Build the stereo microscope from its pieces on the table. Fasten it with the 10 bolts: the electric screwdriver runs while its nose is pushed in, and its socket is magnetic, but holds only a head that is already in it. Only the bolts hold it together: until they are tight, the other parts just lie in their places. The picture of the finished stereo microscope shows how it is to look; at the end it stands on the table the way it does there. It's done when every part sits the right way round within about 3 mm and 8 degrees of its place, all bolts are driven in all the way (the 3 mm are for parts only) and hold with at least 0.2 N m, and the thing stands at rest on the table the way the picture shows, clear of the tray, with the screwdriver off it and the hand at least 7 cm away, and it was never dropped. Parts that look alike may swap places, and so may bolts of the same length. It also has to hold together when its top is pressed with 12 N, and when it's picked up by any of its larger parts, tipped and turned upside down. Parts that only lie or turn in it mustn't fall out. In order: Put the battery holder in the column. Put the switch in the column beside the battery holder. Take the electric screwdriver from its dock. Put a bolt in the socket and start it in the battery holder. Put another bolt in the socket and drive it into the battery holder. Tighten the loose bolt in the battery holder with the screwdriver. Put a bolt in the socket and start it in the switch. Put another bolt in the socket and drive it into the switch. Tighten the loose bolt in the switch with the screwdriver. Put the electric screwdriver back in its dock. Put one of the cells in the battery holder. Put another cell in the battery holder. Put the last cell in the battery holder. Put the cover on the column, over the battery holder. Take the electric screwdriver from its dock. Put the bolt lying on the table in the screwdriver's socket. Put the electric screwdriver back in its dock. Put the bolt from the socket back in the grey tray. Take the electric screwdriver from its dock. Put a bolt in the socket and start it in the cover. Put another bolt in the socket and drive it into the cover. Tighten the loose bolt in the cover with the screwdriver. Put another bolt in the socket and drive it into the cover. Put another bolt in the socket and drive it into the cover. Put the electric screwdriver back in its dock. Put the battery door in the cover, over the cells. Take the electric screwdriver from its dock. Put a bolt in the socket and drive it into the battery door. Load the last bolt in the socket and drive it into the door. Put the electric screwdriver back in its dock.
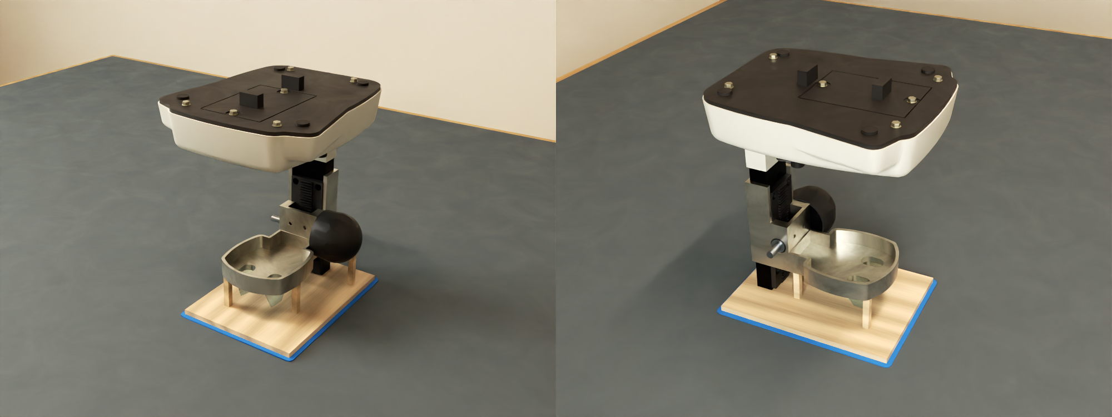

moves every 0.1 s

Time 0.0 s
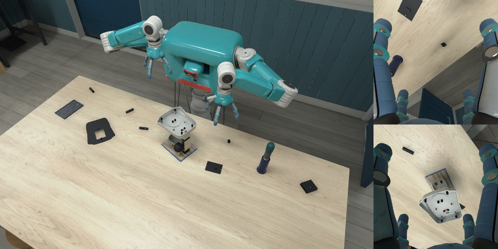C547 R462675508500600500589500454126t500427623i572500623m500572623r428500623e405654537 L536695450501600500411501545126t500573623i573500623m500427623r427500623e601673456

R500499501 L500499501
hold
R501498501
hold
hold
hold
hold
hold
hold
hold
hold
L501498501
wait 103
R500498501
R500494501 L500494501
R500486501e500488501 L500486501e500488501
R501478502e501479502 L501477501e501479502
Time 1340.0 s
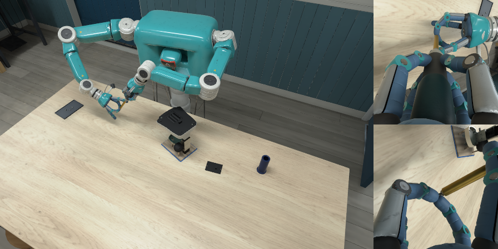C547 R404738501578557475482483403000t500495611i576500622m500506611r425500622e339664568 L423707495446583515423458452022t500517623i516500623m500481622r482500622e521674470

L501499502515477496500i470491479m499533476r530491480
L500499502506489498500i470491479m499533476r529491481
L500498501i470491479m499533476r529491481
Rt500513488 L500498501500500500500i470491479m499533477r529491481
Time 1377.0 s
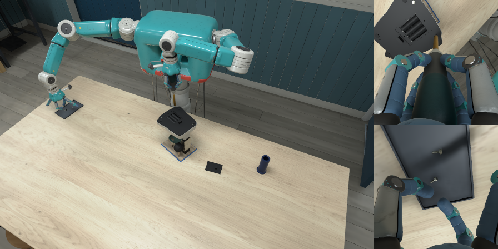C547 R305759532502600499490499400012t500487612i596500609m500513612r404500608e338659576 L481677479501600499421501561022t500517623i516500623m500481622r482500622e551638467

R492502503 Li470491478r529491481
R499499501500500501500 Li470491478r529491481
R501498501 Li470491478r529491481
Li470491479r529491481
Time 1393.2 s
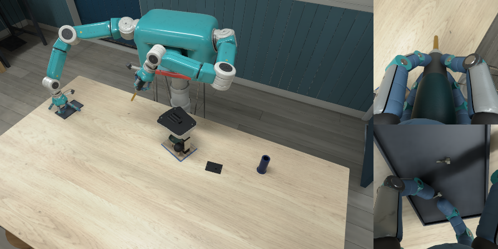C547 R306768532500600500491500400011t500488610i596500609m500512610r404500608e338664573 L438687490450585515434451557022t500517623i516500623m500481622r482500622e534657465

L487505504i469492478r529491481
Rt500499502m500502502 Li469492478r529491481
Li469492478r529491481
Rt500498502 Li469492478r529491481
Li469492478r529491481
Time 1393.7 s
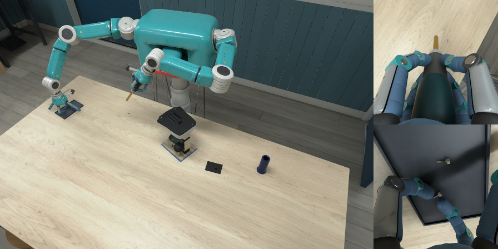C547 R306768532500600500491500400011t500488611i596500609m500512611r404500608e338664573 L435688491446582517436447556022t500517623i516500623m500481622r482500622e533660466

Li469492478r529491481
Rt500498502m500502502 Li469492478r529491481
Li469492478r529491481
Li469492478r529491481
Li469492478r529491481
Rt500497503m500503503 Li469492478r529491481
Li469492478r529491481
Li469492478r529491481
Li469492478r529492481
Li469492478r529492481
Li469492478r529492481
Rm500504503 Li469492478r529492481
Rt500497503 Li469492478r529492481
R500501501 Li469492478r529492481
R500499501 Li469492478r529492481
Rm500504503 Li469492478r529492481
R499500501 Li469492478r529492481
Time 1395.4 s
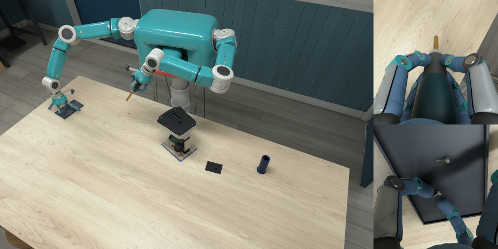C547 R306767532500600500491500400013t500487612i596500609m500513612r404500608e338663573 L435689491446582517436447556022t500517623i516500623m500481622r482500622e533660466

R498501501 Li469492478r529492481
R499502501 Li469492478r529492481
R500503502m500503501 Li469492478r529492481
R500503502t500498501 Li469492478r529492481
Rm500502501 Li469492478r529492481
Li469492478r529492481
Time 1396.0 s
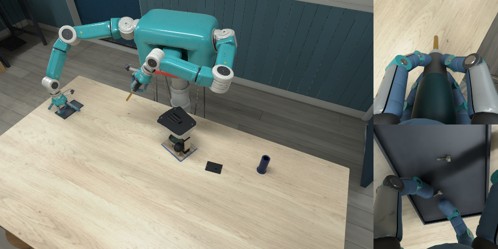C547 R305768532500600500491500400014t500486611i596500609m500514611r404500608e338664573 L435688491446582517436447556022t500517623i516500623m500481622r482500622e533660466

Li469492478r529492481
Rt500504501m500496501 Li469492478r529492481
Rt500505500m500495500 Li469492478r529492481
Rm500495500 Li469492478r529492481
Rt500505500m500495500 Li469492478r529492481
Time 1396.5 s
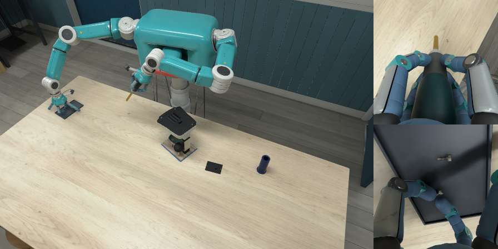C547 R305768532500600500491500400004t500492610i596500609m500509610r404500608e338664573 L435689491446582517436447556022t500517623i516500623m500481622r482500622e533660466

Rt500504501m500496501 Li469492478r529492481
Rt500504501m500496501 Li469492478r529492481
Rt500501501m500498501 Li469492478r529492481
Rt500501499m500498498r501500501 Li469492478r529492481
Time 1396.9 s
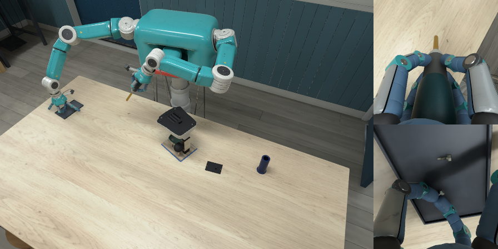C547 R305768532499600500491500400000t500495611i596500609m500506611r404500608e338664573 L435688491446582517436447556022t500517623i516500623m500481622r482500622e533660466

Rt500501498i497500502m500497497r504500504 Li469492477r529492481
Ri495500504r505500504 Li469492477r529492481
Ri495500504r505500504 Li469492477r529492481
Rr505500504 Li469492478r529492481
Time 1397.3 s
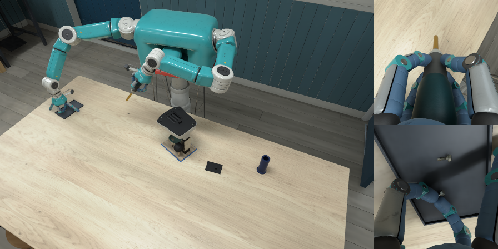C547 R305768532500600500491500400000t500495610i590500614m500506610r409500613e338664573 L435688491446582517436447556022t500517623i516500623m500481622r482500622e533660466

Ri499500501r505500504 Li469492478r529492481
Rt500504498m500494496r506500504 Li469492478r529492481
Rt500504497i499500501m500493495r504500503 Li469492478r529492481
R500499501t500505497m500492495 Li469492478r529492481
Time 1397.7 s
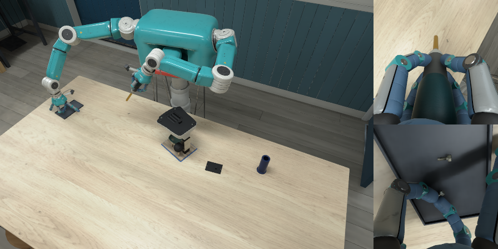C547 R305768532500600500491500400000t500495610i591500613m500506610r411500614e338664573 L435688491446582517436447556022t500517623i516500623m500481622r482500622e533660466

R500496501i498500502m500491494r505500503 Li469492478r529492481
R500491501t500506496i497500502m500490493r504500503 Li469492478r529492481
R502485500t500507495m500489492r504500503 Li469492478r529492481
R508479498499500498500t500508494i498500502m500488490r504500502 Li469492478r529492481
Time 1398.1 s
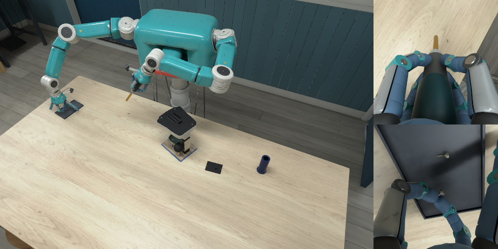C547 R306764532500600500491500400000t500495610i588500616m500506611r414500617e338662574 L435689491446582517436447556022t500517623i516500623m500481622r482500622e533660466

R520474495498500494500i496500503m500487490r502500501 Li469492478r529492481
R531474491497500491500t500509493m500486489 Li469492478r529492481
R538477488497500489500i498500501m500486488r503500502 Li469492478r529492481
R543481486496500488500r504500502 Li469492478r529492481
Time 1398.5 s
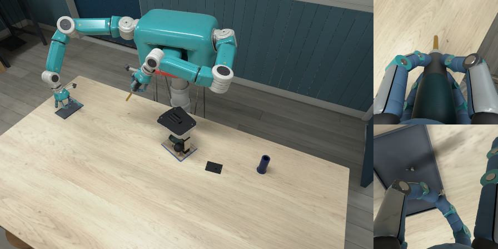C547 R320754527514599496490497400000t500495611i584500618m500506611r418500619e338655578 L435688491446582517436447556022t500517623i516500623m500481622r482500622e533660466

R546485485496500487500 Li469492478r529492481
R549488484496500486500i502500499 Li469492478r529492481
R549490483496500486500r503500501 Li469492478r529492481
R549491483495500487500r503500501 Li469492478r529492481
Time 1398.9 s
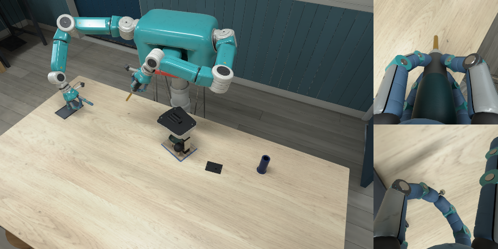C547 R339750521531595491490494401000t500495611i583500619m500506611r421500620e338653579 L435689491446582517436447556022t500517623i516500623m500481622r482500622e533660466

R549491483495500487500r503500501 Li469492478r529492481
R549490485496500486500r502500501 Li469492478r529492481
R549490485496500486500 Li469492478r529492481
R549490487495500487500 Li469492478r529492481
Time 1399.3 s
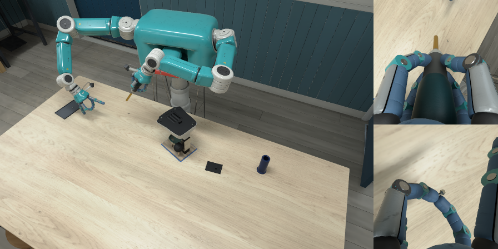C547 R363746512551585484488489401000t500495611i585500618m500506611r424500622e338655578 L435689491446582517436447556022t500517623i516500623m500481622r482500622e533660466

R550490489496500487500 Li469492478r529492481
R551490489496500486500 Li469492478r529492481
R550490487495500486500e501508489 Li469492478r529492481
R549489486495500487500 Li469492478r529492481
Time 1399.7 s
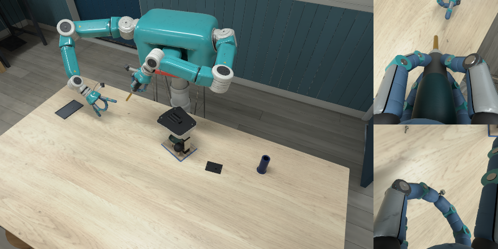C547 R383742508565573480485486402000t500495611i585500618m500506611r425500622e338658574 L435688491446582517436447556022t500517623i516500623m500481622r482500622e533660466

R548489486496500487500 Li469492478r529492481
R543490488496500488500 Li469492478r529492481
R534492490497500490500 Li469492478r529492481
R522494493498500493500 Li469492478r529492481
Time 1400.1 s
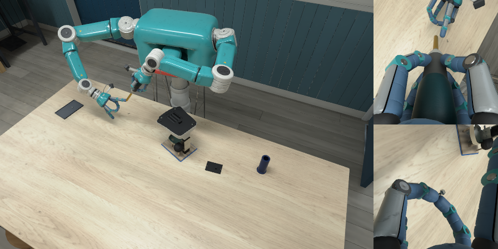C547 R402738502577559476483484403000t500495611i585500618m500506611r425500622e339663569 L435689491446582517436447556022t500517623i516500623m500481622r482500622e533660466

R510497497 Li469492478r529492481
Li469492478r529492481
R500498501 Li469492478r529492481
Li469492478r529492481
Li469492478r529492481
Rt500511490m500482483 L499501502i469492478r529492481
